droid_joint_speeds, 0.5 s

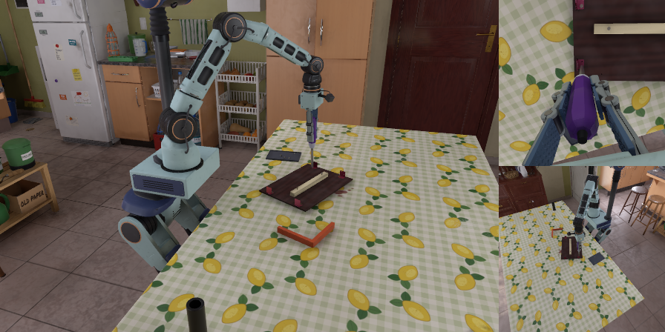R joints -47 29 -4 92 1 56 52, 420 367 158, 4 2 -100, -16 -99 -3, 28. Torso joints 278. Base. Camera 677 -1083 726, -31 85 -43, 94 33 -3

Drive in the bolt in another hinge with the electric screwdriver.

[-0.07, -0.28, -0.03, 0.46, -0.07, -0.45, 0.08, 0.99, 0.000, 0.000, 0.000, 0.000]
